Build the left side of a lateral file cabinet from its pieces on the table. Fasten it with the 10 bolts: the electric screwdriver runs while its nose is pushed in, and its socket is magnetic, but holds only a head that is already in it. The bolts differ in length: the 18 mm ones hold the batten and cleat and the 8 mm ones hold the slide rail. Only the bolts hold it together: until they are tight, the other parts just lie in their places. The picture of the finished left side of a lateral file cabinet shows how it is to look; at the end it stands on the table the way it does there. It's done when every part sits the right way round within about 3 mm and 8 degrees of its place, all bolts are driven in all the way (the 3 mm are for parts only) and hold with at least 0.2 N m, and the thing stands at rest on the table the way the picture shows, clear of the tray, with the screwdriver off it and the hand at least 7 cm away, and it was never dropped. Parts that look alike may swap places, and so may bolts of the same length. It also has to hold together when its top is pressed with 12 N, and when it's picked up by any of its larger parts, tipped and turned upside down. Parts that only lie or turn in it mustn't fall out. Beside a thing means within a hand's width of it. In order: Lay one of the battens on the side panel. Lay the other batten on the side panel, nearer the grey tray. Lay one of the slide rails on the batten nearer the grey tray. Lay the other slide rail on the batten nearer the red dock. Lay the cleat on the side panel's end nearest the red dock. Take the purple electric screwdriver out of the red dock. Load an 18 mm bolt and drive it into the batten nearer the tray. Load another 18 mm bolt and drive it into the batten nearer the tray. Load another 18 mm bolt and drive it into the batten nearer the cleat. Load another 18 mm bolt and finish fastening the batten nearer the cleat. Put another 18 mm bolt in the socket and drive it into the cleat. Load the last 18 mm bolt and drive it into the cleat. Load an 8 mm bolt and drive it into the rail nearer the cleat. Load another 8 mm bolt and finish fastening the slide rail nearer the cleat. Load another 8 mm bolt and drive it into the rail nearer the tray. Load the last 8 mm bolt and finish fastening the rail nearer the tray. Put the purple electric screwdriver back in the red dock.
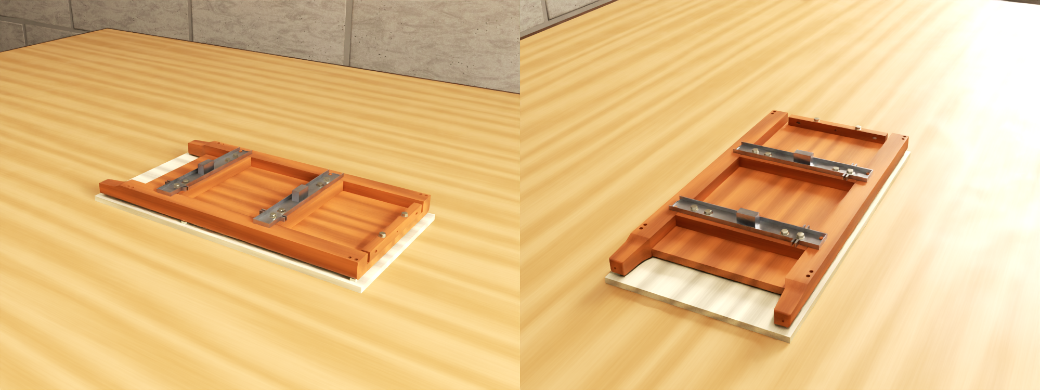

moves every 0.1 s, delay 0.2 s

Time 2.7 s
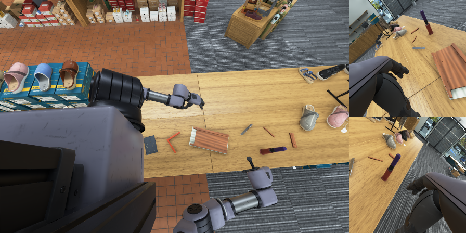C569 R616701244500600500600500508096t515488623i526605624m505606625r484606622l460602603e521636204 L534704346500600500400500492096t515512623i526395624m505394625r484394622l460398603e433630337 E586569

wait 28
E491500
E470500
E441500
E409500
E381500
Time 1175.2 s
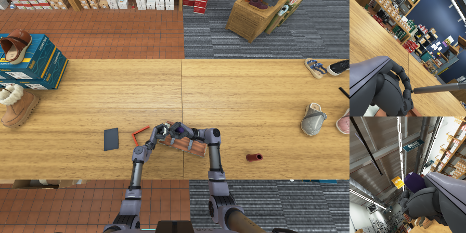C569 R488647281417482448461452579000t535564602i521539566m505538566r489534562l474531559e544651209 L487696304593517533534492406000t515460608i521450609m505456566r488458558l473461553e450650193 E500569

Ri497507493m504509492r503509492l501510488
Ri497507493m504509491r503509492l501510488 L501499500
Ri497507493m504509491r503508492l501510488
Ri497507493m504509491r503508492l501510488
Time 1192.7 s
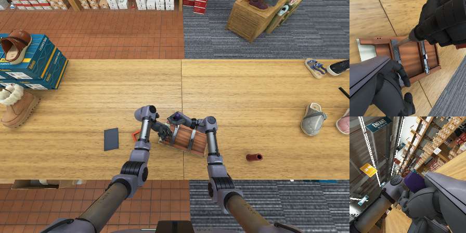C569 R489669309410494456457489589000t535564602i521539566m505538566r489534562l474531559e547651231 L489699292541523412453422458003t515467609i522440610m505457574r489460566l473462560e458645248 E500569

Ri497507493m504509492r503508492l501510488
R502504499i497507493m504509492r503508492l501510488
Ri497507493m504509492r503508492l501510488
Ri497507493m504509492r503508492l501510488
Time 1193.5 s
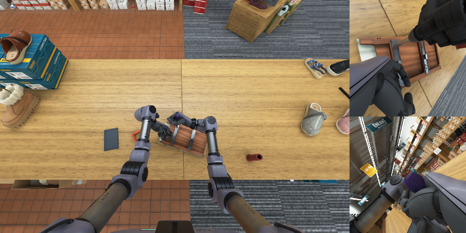C569 R489669309410494456457489589000t535564602i521539566m505538566r489534562l474531559e547651232 L489699292541522412453422458003t515467609i522440610m505457574r489460566l473462560e458645248 E500569

Ri497507493m504509492r503508492l501510487
Ri497507493m504509492r503508492l501510487
Ri497507493m504509492r503508492l501510488
Ri497507493m504509492r503508492l501510488
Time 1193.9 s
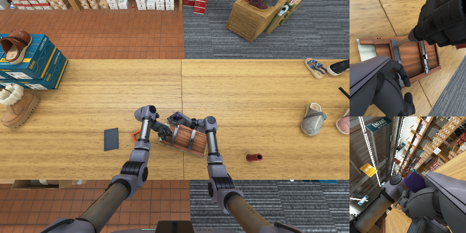C569 R489669309410494456457489589000t535564602i521539566m505538566r489534562l474531559e547651232 L489699292541522412453422458003t515467609i522440610m505457574r489460566l473462560e458645248 E500569

Ri497507493m504509492r503508492l501510488
Ri497507493m504509492r503508492l501510487
Ri497507493m504509492r503508492l501510487
Ri497507493m504509492r503509492l501510488
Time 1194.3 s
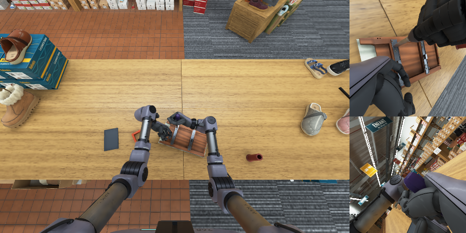C569 R489670309410494456457489589000t535564602i521539566m505538566r489534562l474531559e547651232 L489698292541522412453422458003t515467609i522440610m505457574r489460566l473462560e458645248 E500569

Ri497507493m504509492r503508492l501510488
R502505500i497507493m504509492r503508492l501510488
Ri497507493m504509492r503508492l501510488
Ri497507493m504509492r503508492l501510488
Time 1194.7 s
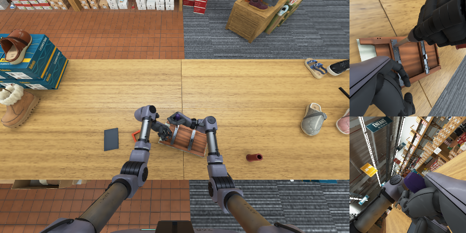C569 R489670309411494456456489589000t535564602i521539566m505538566r489534562l474531559e547651232 L489698292541522412453422458003t515467609i522440610m505457574r489460566l473462560e458645248 E500569

Ri497507493m504509492r503508492l501510488
Ri497507493m504509492r503508492l501510488
Ri497507493m504509492r503508492l501510488
Ri497507493m504509492r503508492l501510488
Ri497507493m504509492r503508492l501510488
Ri497507493m504509492r503508492l501510488
Ri497507493m504509492r503508492l501510488
Ri497507493m504509492r503508492l501510488
Ri497507493m504509492r503508492l501510488
Ri497507493m504509492r503508492l501510488
Ri497507493m504509492r503508492l501510488
Ri498507493m504509492r503508492l501510488
Ri498507493m504509492r503508492l501510488
Ri498507493m504509492r503508492l501510488
Ri498507493m504509492r503508492l501510488
Ri498507493m504509492r503508492l501510488
Ri498507493m504509492r503508492l501510488
Ri498507493m504509492r503508492l501510488
Ri498507493m504509492r503508492l501510488
Ri498507493m504509492r503508492l501510488
Ri498507493m504509492r503508492l501510488
Ri498507493m504509492r503508492l501510488
Ri498507493m504509492r503508492l501510488
Ri498507494m504509492r503508492l501510488
Ri498507494m504509492r503508492l501510488
Ri498507493m504509492r503508492l501510488
Ri498507493m504509492r503508492l501510488
R502504499i498507493m504509492r503508492l501510488 L499500501t500501500i500499500
R502503499i498507493m504509492r503508492l501510488 L492497508t500505500i500495500
R503501499i498507493m504509492r503508492l501510487 L483493517t500508500i501492500
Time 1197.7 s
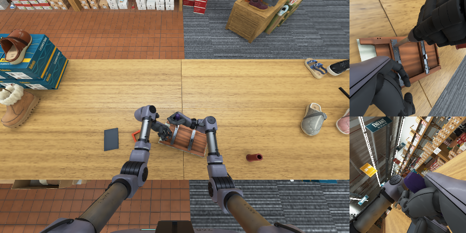C569 R489670309410495456457489589000t535564602i521539566m505538566r489534562l474531559e547651232 L489698292541522412453422458003t515467609i522440610m505457574r489460566l473462560e458645248 E500569

R506500496503499503500i498507493m504509492r503508492l501510487 L473487524502499502500t500510500i501490500
R511501491506500506500i498507493m504509492r503508492l501510487 L467484526504498503500t500510501i501490500
R515502488507500508500i498507493m504509492r503508492l501510488 L463482525506496505500t500508501i501493500
R515502487508500508500i498507493m504509492r503508492l501510488 L460481524508494507500t500504500
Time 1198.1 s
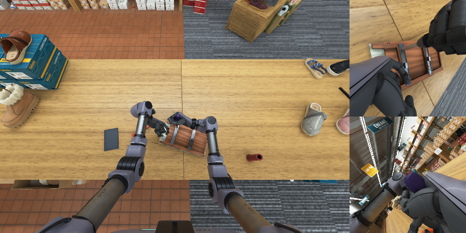C569 R487666303411494455456487589000t535564602i521539566m505538566r489534562l474531559e545649226 L479693293542524412454422457014t515474609i523433610m505457574r489460566l473462560e450640248 E500569

R515503487508500508500i498507494m504509492r503509492l501510488 L458479522510493509500t500502499
R515504486508500509500i498507493m504509492r503508492l501510488 L458478519511493509500
R515504489507500508500i498507493m504509492r503508492l501510488 L458477517512494510500
R513504490506500507500i498507493m504509491r503508492l501510488 L457476515513494511500
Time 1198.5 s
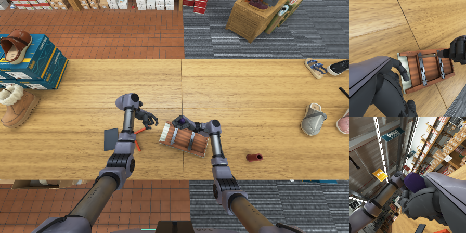C569 R495669303412488454459472587000t535564602i521539566m505538566r489534562l474531559e553652230 L464687310545539419466424445025t515481609i523426610m505457574r489460566l473462560e443642255 E500569

R510502493505500506500i498507493m504509491r503508492l501510487 L457474514515494511500
R507500495504500504500i498507493m504509491r503508492l501510487 L458473512515495512500
R504498497i498507493m504509492r503508492l501510487 L458473510516496513500
R503494500i498507493m504509492r503508492l501510487 L459474509517496513500
